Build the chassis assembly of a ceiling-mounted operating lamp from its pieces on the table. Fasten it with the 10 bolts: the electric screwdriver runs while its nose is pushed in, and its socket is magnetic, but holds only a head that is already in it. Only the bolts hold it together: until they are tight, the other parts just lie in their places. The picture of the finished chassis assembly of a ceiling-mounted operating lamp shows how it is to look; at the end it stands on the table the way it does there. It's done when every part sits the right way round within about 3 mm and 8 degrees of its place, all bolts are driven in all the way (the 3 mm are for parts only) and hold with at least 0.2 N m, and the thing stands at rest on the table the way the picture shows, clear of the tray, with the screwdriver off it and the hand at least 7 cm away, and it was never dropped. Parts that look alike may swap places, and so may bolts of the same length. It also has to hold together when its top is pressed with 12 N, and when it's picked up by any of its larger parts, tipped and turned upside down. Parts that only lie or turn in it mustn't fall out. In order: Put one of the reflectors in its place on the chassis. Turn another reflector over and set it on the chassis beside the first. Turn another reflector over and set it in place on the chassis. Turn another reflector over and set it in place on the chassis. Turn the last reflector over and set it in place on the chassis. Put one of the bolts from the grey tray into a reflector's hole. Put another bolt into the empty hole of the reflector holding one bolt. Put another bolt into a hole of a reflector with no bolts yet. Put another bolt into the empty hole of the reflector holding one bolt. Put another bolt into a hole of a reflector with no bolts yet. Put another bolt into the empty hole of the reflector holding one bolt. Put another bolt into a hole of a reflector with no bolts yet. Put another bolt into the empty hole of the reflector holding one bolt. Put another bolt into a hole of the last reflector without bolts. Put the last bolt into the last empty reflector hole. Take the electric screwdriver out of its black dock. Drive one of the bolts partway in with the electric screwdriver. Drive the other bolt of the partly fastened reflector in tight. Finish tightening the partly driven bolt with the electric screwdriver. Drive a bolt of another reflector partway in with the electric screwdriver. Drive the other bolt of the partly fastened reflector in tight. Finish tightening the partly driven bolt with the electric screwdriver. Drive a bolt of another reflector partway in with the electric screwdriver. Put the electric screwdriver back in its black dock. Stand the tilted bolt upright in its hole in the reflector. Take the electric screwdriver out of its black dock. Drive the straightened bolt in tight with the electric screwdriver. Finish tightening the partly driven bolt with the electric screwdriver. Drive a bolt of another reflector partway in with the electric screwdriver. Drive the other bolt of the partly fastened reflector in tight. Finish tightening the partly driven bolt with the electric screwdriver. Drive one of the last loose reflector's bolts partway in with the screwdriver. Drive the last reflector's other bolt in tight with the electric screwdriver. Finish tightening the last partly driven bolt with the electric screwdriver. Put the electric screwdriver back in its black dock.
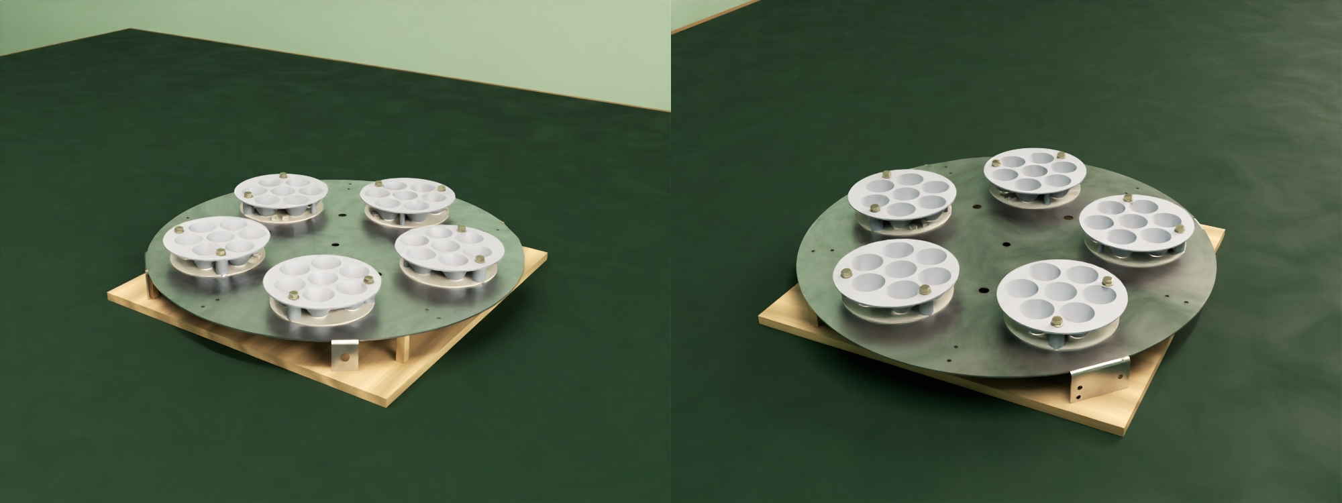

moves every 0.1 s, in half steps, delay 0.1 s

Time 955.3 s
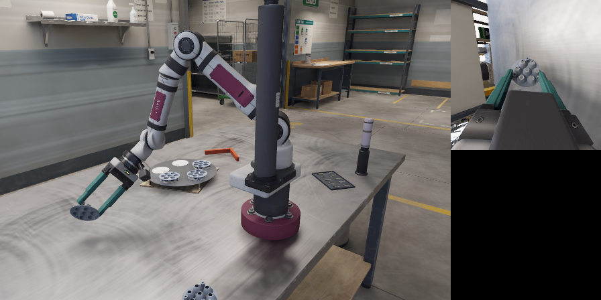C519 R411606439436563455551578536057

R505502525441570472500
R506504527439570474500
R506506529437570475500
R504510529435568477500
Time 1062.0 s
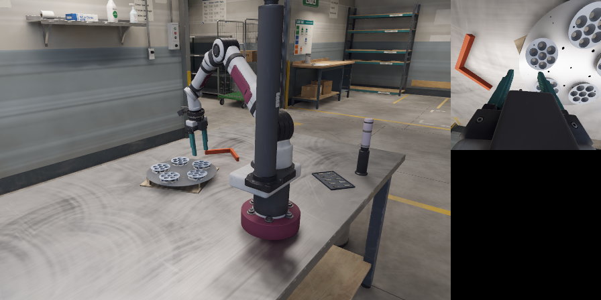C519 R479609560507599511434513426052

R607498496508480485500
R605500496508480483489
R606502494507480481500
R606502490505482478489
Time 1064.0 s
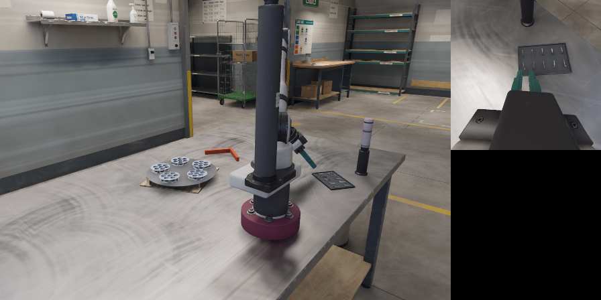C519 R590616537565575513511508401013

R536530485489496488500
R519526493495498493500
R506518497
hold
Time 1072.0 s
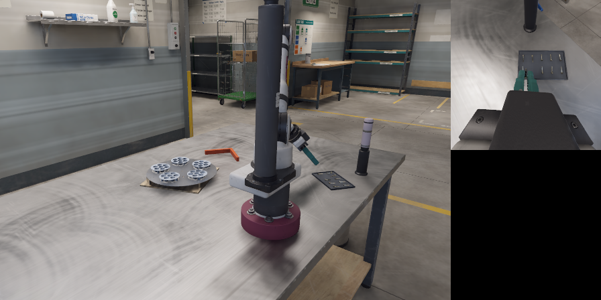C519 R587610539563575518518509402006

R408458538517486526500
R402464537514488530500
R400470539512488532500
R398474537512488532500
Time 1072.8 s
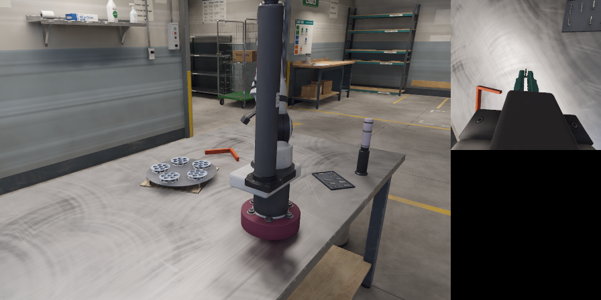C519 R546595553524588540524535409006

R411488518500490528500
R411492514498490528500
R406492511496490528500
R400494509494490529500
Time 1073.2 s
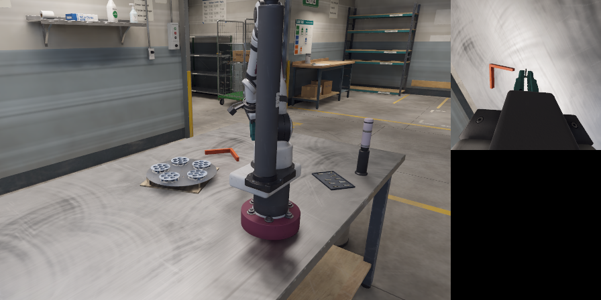C519 R527592556504591541523539411006

R392494506492490529500
R388496505490490529500
R387496503488488531500
R387498499486488530500
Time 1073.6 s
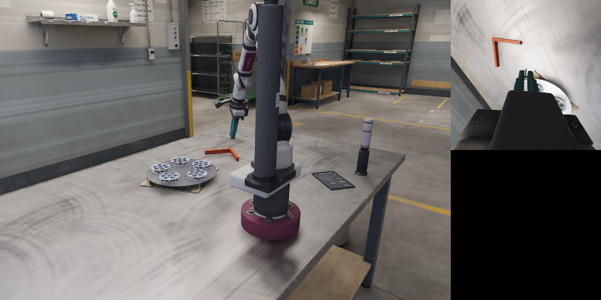C519 R506591558484592536521538410006

R388502495484488530500
R388504491480490528500
R390506489480490526500
R391510483479488523500
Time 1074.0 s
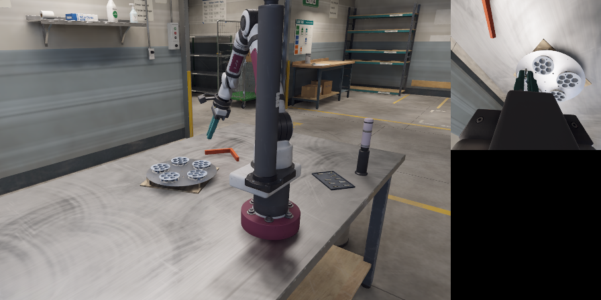C519 R482591557464591522521531407006

R392512479477488523500
R394516476475488521500
R396522476475490519500
R403528475474490517500
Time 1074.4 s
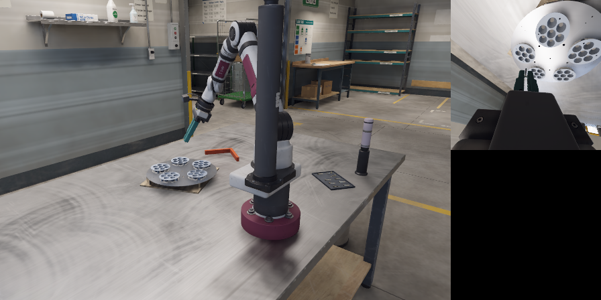C519 R459594552451587504525518405006

R409534473474490517500
R421540475478490513500
R434546479483492510500
R454544484487496506500
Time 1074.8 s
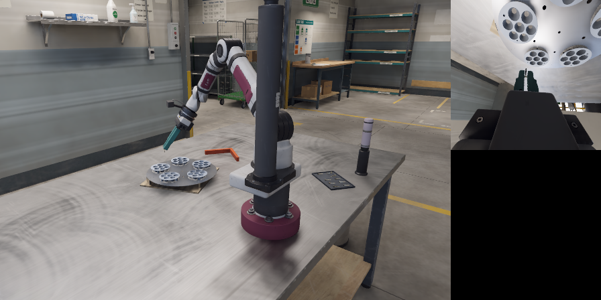C519 R440601547443581485531503405006

R471538488491498505500
R487528494
R496520497
hold
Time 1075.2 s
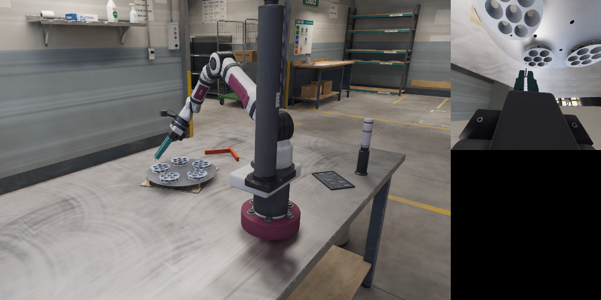C519 R433609544442578477533498406006

hold
hold
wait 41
R500502500
R498506500
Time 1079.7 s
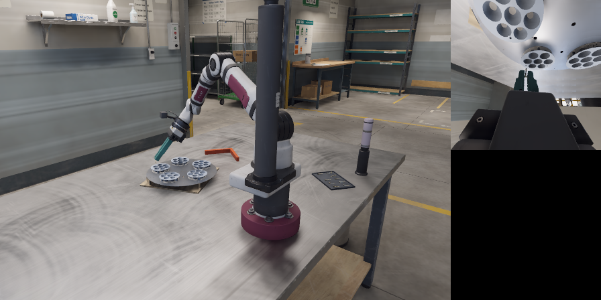C519 R433610544441578478533498406006

R496508499
R498508500
R500506500
R500504500
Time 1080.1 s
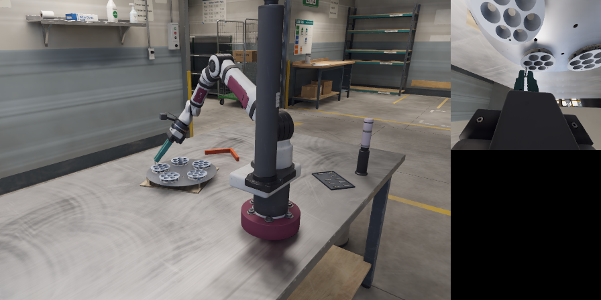C519 R433612544441578478533498406006

hold
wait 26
R500500500502500498500
R500502500
hold
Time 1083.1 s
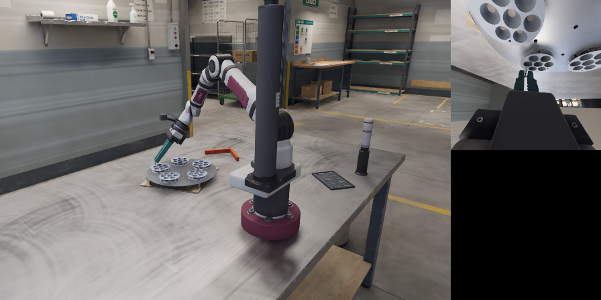C519 R433612544442578478533498406006

R500504500
R500504500
R500504500
hold
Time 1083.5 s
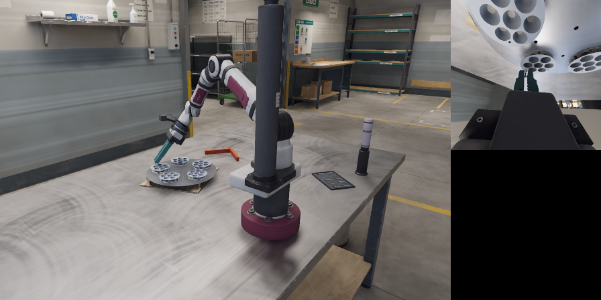C519 R433613544442578479533498406006

hold
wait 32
R500502500
R500504500
R500506500
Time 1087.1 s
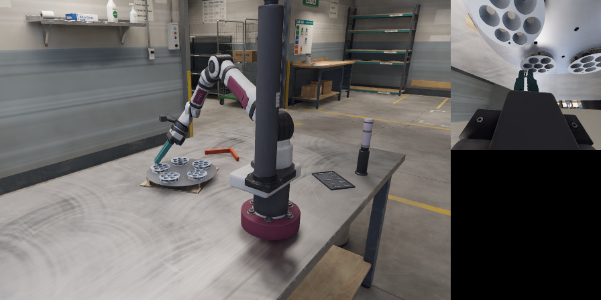C519 R433613544442578479533498406006

R500506500
R500504500500500500507
hold
hold
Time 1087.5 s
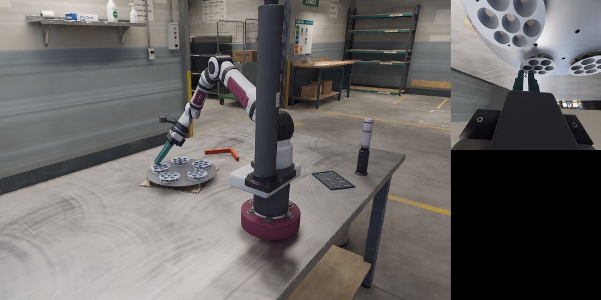C519 R433614544442578478533498406013

hold
hold
hold
hold
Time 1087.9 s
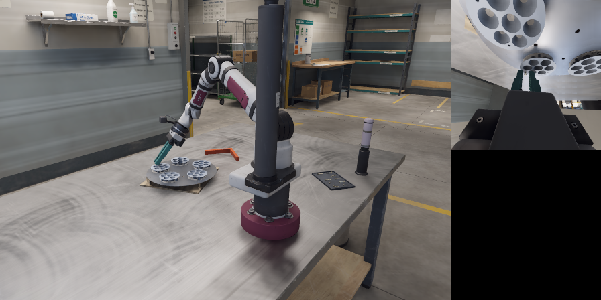C519 R433614544442578478533498406013

hold
hold
hold
hold
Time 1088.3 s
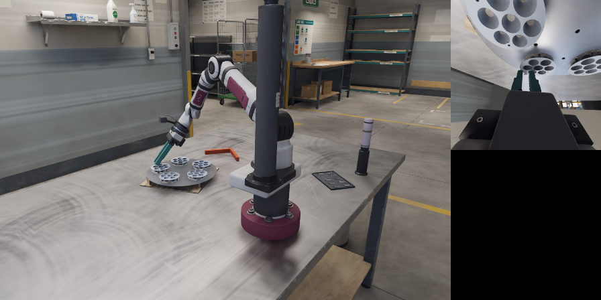C519 R433614544442578479533498406013

hold
hold
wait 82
R500498500
R500494502
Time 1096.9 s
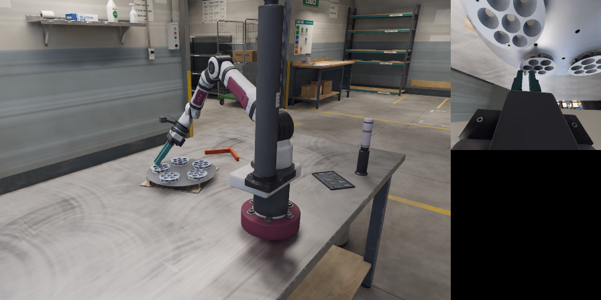C519 R433614544442578478533498406013

R502486502
R508478503502500498500
R521474507504500499500
R538472515506502499500
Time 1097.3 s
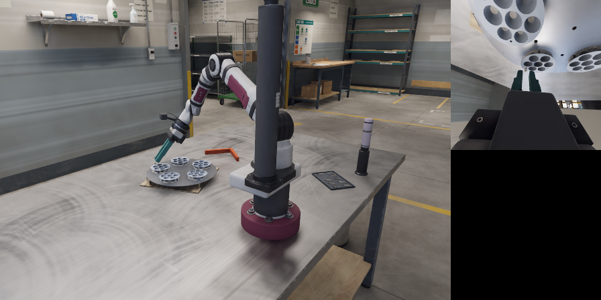C519 R434611545442579480533499405013

R557476526508504497500
R572484532513504494500
R586490536515504492500
R596494533513506492500
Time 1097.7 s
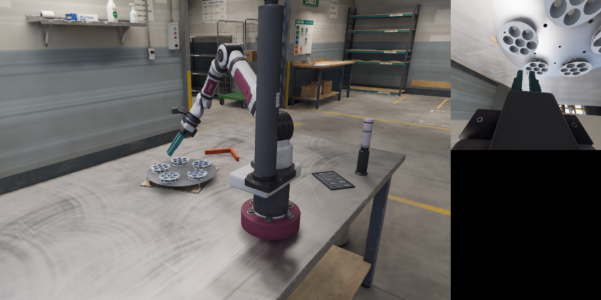C519 R447606550444582488530506405013

R603498530513506492500
R603500528514506490500
R601502528512506489500
R603502526512504489500
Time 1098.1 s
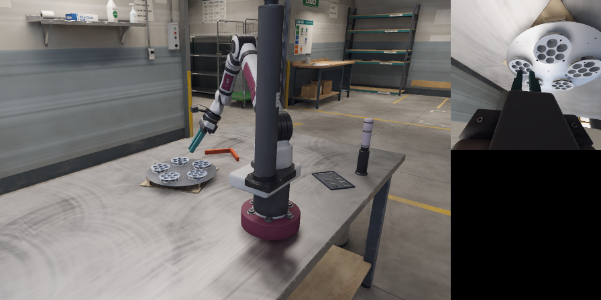C519 R469605557448585499526515405013

R604502520512504487500
R603502514510504487500
R603504512508504487500
R604504510508504487500
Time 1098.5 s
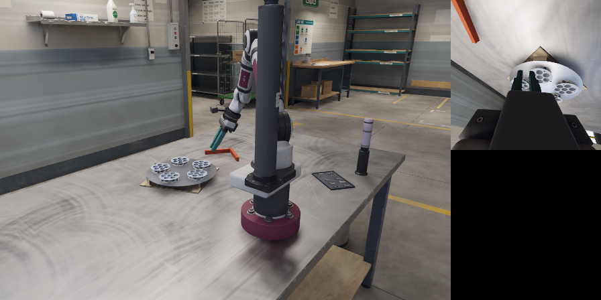C519 R491606561454588507525520405013

R606506506508504485500
R606506506506504485500
R606508504506504485500
R605506500506504487500
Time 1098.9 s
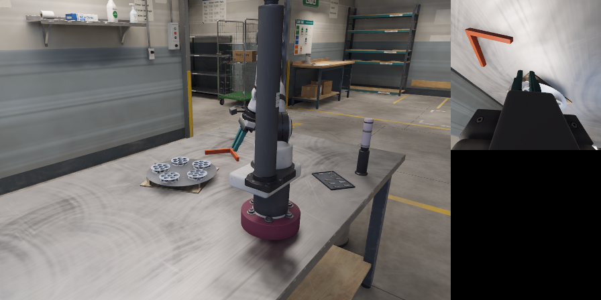C519 R513607563462591513524524406013

R605506496504504486500
R606506494502504484500
R606508494502504484500
R608510492500504484500
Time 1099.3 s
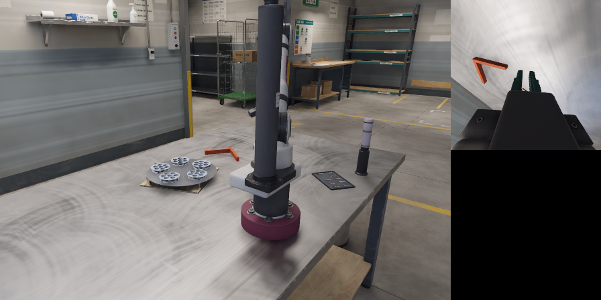C519 R535608562471594517523525406013

R607512488500504486500
R605510484500504486500
R605510482498504486500
R606512480498502486500
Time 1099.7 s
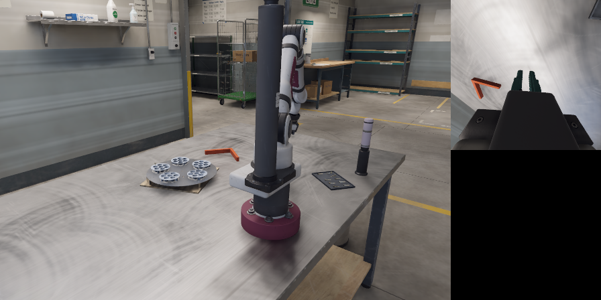C519 R558610560479596519523523405013

R602514476496502485500
R599516469496504485500
R597516467494504487500
R596516465493502489500
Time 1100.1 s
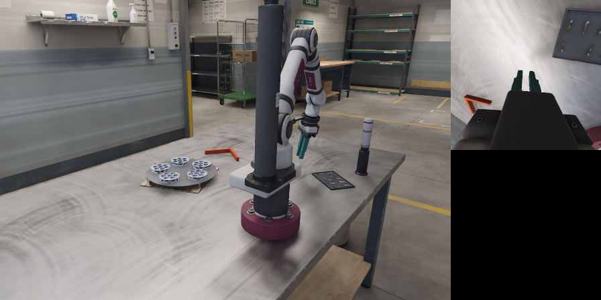C519 R579612554488598517523519405013

R594518464493502489500
R590522464493502489500
R575528468493502489500
R558532476495502491500
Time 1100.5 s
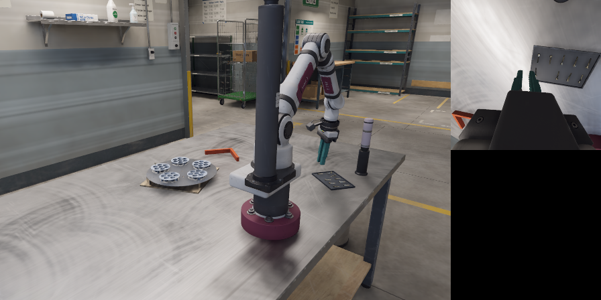C519 R599617547495599513523514404013

R536530485
R517526492
R506518497498500498500
hold
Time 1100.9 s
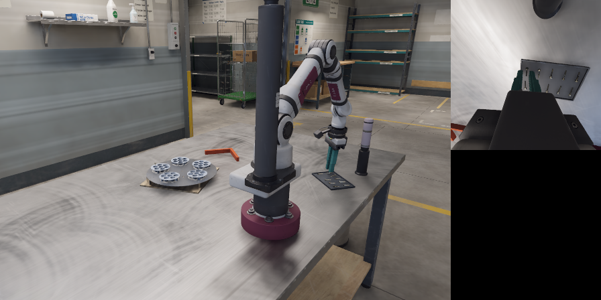C519 R605623544497599511523511403013

hold
hold
hold
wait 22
R500504500
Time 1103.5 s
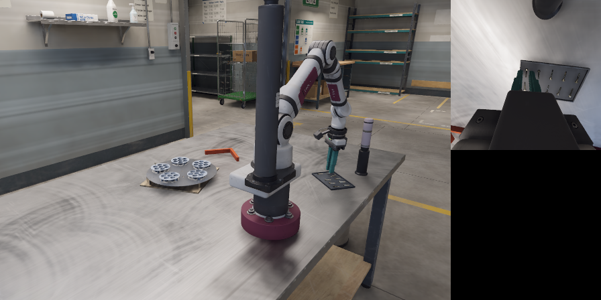C519 R605623544498599511523511403013

R500508500
R500510500
R500510500
R500508500
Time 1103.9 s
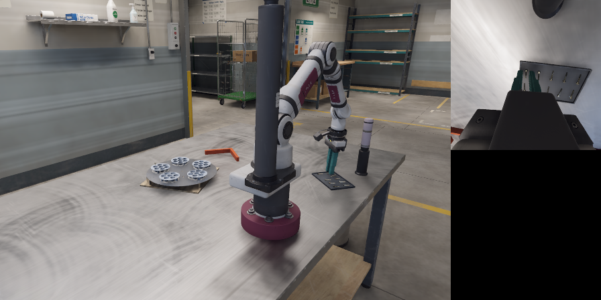C519 R605625544498599510523511403013

hold
hold
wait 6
R500502500500500500493
hold
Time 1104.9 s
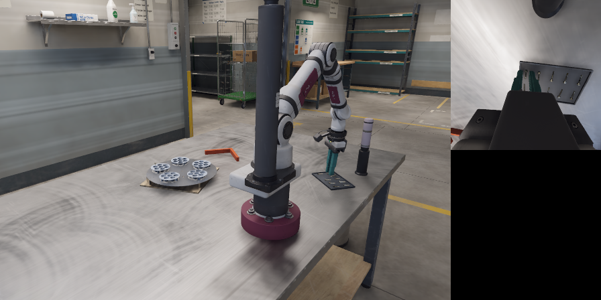C519 R605625544498599511523511403013

hold
hold
hold
R500504500500500500497
hold
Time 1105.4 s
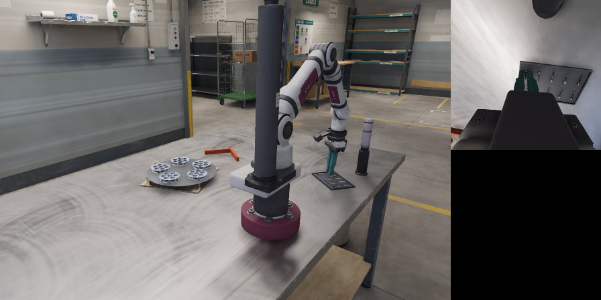C519 R605625544498599511523511403006

R500504500498500500505
hold
R500504500500500500500
hold
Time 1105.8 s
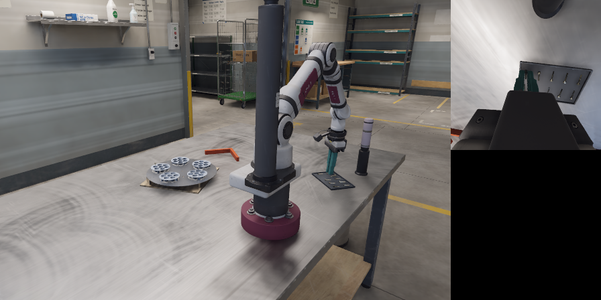C519 R605625544498599510523510403006

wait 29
R500500500
R500494500
R496486499
R488474498
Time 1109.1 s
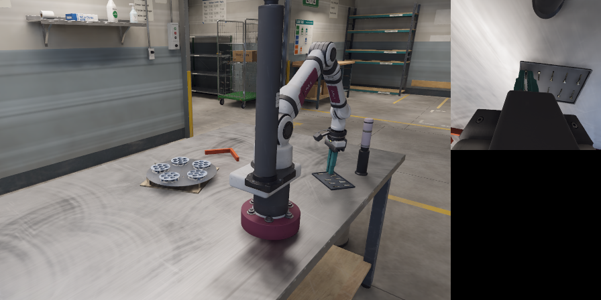C519 R605624544498599510523511403006

R475468495496498499500
R455468492494496499500
R433474489492496501500
R413486484490494501500
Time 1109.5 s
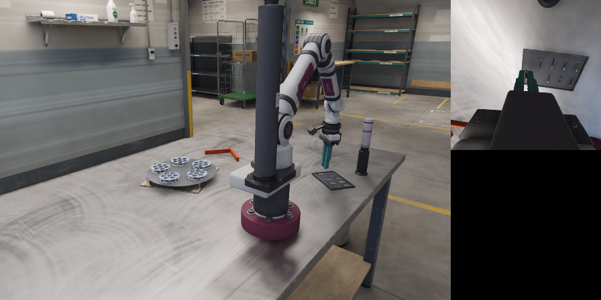C519 R598618543499600508525508403006

R403498483490492499500
R407510483490492499500
R425520484492494501500
R447528487
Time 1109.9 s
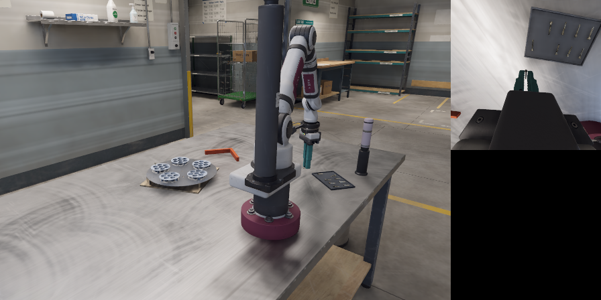C519 R579618539501600501530501404006

R469530494498498502500
R488524498
R498514500
hold
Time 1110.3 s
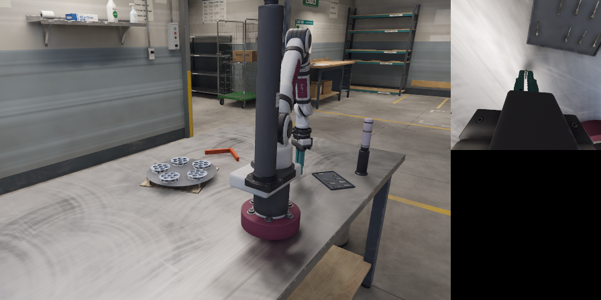C519 R573623538500600499531499405006

hold
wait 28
R500504500
R500510500
R500510502
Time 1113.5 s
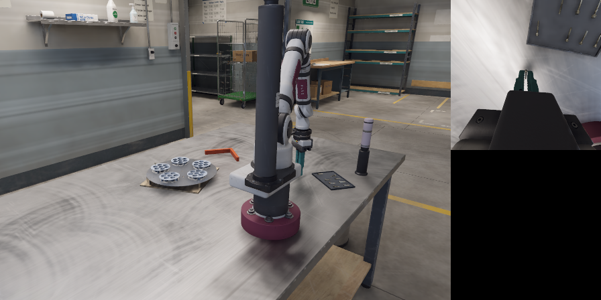C519 R573624538500600500531500405006

R500508500500500500515
R500506500500500500507
hold
hold
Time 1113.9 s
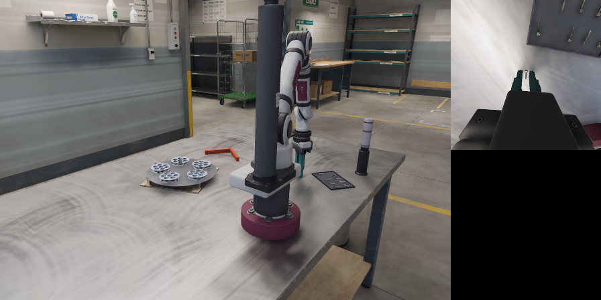C519 R573626538500600500531500405013

hold
hold
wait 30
R500500500498500502500
R500498498494500513500
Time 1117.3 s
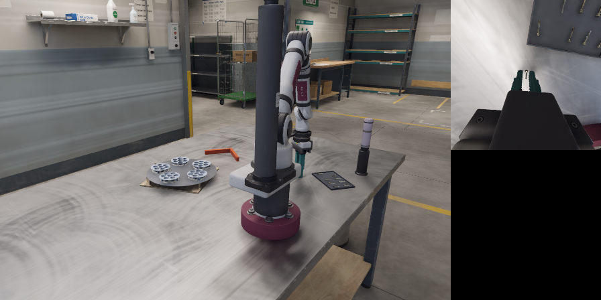C519 R573626538500600500531500405013

R500494498491498525500
R500496500489498533500
R498498500489498535500
R498500500489498535500
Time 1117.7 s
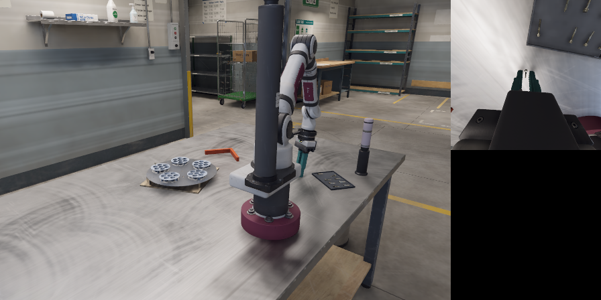C519 R573625538485599493532498405013

R500500500489498533500
R500500500489498533500
R500500500489498533500
R500498500489498535500
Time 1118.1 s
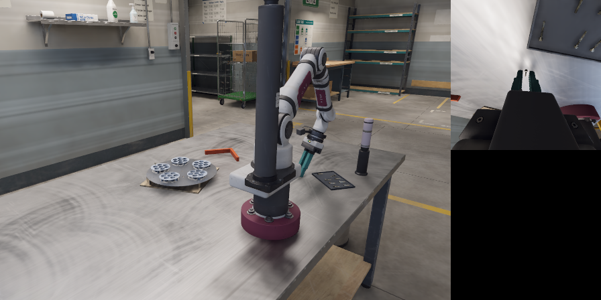C519 R573625538461591485534499406013

R502498500490498531500
R500502500493498519500
R500506500497500508493
R500504500
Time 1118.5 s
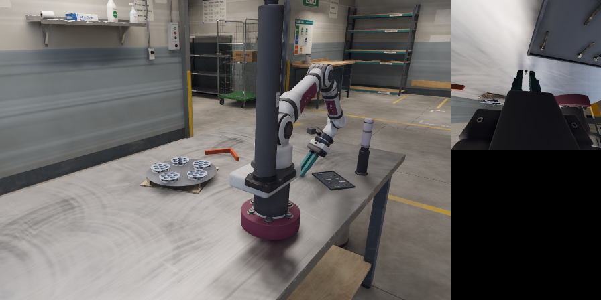C519 R573625538443579478535499407013

hold
hold
hold
R500500500500500500497
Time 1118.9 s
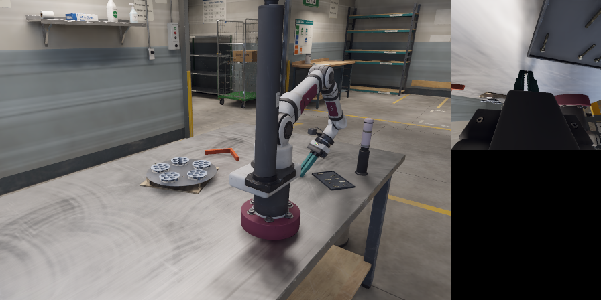C519 R574625538443579478535499406006

hold
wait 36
R498494500
R498486500502498500500
R494476501504496501500
